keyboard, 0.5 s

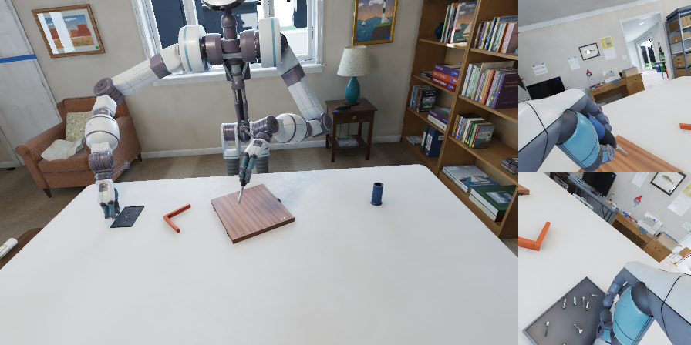R -701 734 1013, 1 100 -2, 19 -2 -98, 0, tips 24 44 133, 27 72 136, 8 54 93. L -105 581 1006, -33 87 -35, 6 39 92, 21, tips 22 -36 153, 34 -79 154, 9 -76 154. Base. Camera 760, -4 49 87, 100 9 0

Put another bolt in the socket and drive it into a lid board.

R> d9 f3 s7 k2 q4 l2 L> x15
